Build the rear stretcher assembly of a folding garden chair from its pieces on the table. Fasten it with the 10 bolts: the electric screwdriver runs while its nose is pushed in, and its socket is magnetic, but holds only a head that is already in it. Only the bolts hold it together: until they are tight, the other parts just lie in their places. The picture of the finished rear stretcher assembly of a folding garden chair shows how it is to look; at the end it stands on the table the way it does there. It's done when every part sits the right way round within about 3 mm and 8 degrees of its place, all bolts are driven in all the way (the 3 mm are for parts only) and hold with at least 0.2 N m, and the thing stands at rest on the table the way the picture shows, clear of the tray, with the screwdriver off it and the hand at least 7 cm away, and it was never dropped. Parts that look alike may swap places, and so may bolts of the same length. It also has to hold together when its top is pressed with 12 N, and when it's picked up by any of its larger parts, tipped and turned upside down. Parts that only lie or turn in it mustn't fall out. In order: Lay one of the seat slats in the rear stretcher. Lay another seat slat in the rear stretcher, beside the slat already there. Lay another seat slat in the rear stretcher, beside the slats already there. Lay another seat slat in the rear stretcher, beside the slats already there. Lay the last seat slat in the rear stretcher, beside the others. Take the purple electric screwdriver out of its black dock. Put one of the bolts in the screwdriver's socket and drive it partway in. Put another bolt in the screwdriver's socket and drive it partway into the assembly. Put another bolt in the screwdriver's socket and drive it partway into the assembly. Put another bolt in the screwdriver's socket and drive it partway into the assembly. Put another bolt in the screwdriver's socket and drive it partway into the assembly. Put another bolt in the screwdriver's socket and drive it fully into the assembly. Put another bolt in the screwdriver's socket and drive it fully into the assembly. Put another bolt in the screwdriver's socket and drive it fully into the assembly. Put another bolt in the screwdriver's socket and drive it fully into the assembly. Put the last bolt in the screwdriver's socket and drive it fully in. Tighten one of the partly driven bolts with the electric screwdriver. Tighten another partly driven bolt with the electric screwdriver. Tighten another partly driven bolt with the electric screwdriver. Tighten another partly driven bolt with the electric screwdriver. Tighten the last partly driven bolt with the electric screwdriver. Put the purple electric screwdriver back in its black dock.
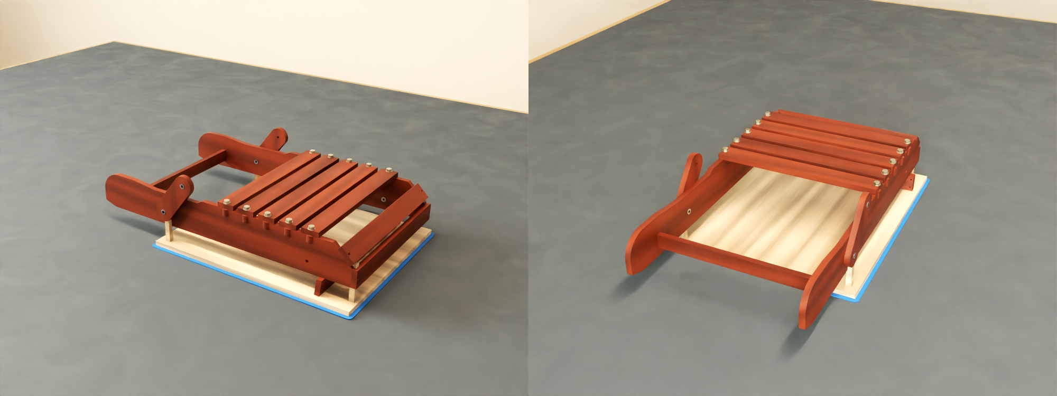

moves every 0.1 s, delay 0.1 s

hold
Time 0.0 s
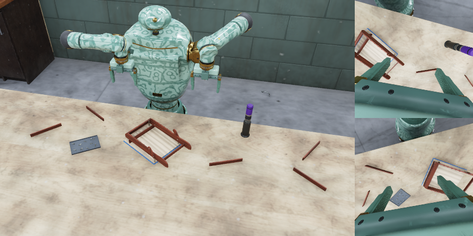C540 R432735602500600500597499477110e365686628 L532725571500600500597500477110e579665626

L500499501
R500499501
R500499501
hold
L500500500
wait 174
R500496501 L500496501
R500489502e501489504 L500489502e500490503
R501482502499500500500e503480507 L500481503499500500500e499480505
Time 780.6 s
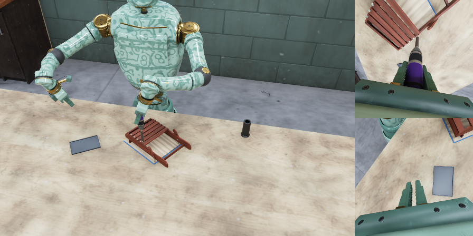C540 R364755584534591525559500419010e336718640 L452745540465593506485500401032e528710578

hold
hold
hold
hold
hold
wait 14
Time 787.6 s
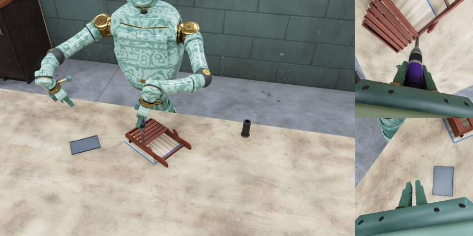C540 R364755584534591525559500419010e336717640 L453750540464593505485500401032e530713579

L499499499500500499500
hold
L501500500
hold
hold
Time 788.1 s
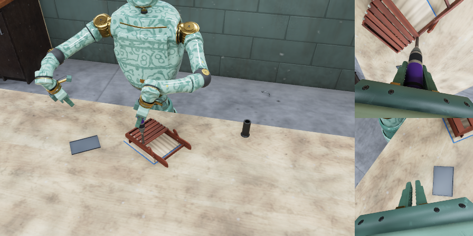C540 R364755584534591525559500419010e336717640 L453750540465594506485500401032e529713579

L501500500
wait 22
L501501500
L501502500
L500504500
L500505500
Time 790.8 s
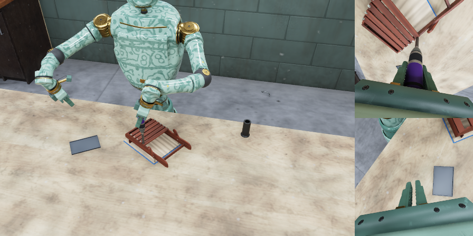C540 R364755584534591525559500419010e336717640 L453750540465593506485500401032e529713579

hold
L501504500
hold
hold
hold
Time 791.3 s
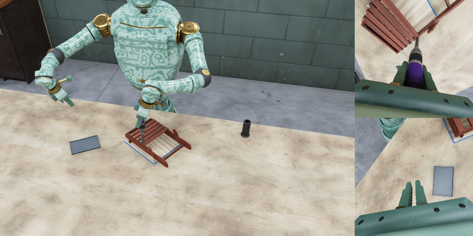C540 R364755584534591525559500419010e336718640 L453751540465593506485500401032e529714579

L500504501
hold
hold
hold
L500503500500500500500
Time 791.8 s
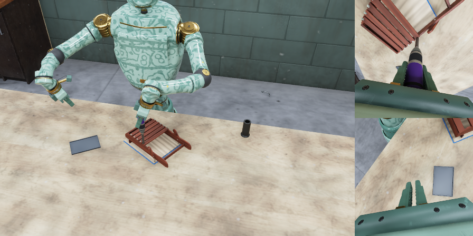C540 R364755584534591525559500419010e336718640 L453751540465594505485500401032e529714579

hold
L500503500
hold
L500504500
hold
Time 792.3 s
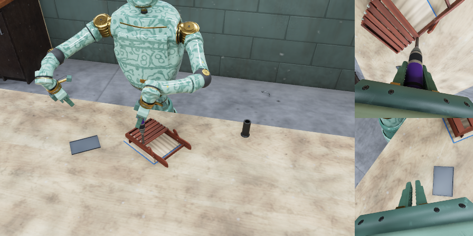C540 R364755584534591525559500419010e336718640 L453751540465594505485500401032e529714579

hold
hold
hold
hold
L501504501
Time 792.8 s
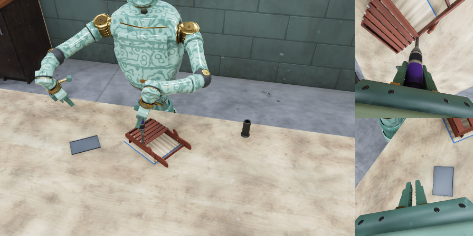C540 R364755584534591525559500419010e336718640 L453751540465594505485500401032e529714579

hold
hold
hold
L500504500
hold
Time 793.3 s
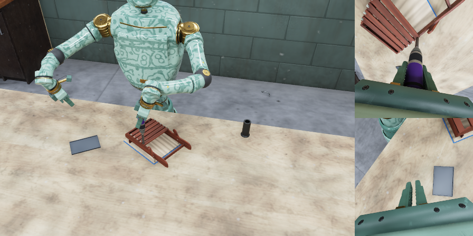C540 R364755584534591525559500419010e336717640 L453751540465593505485500401032e529714580

hold
hold
hold
hold
hold
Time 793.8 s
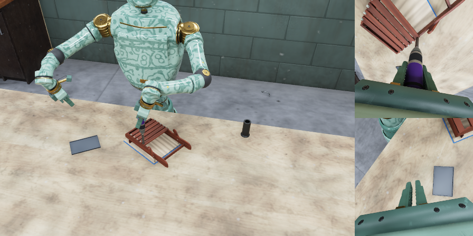C540 R364755584534591525559500419010e336718640 L453752540465593505485500401032e529714580

hold
L500504500
hold
hold
hold
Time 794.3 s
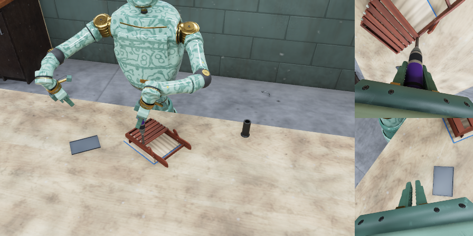C540 R364755584534591525559500419010e336717640 L453752540465593505485500401032e529714580

hold
hold
hold
hold
hold
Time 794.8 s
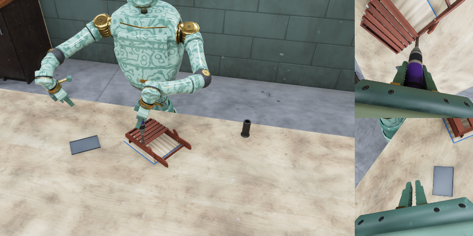C540 R364755584534591525559500419010e336717640 L453752540465593505485500401032e529714580

hold
hold
hold
hold
L501500500
L501498500
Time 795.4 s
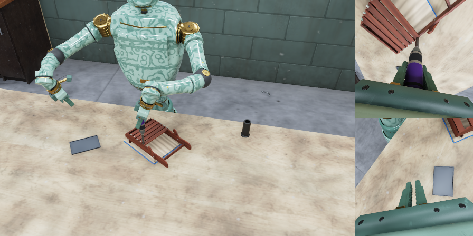C540 R364755584534591525559500419010e336717640 L453752540465593505485500401032e529714580

L500499500
hold
hold
hold
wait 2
L501500500499499500500
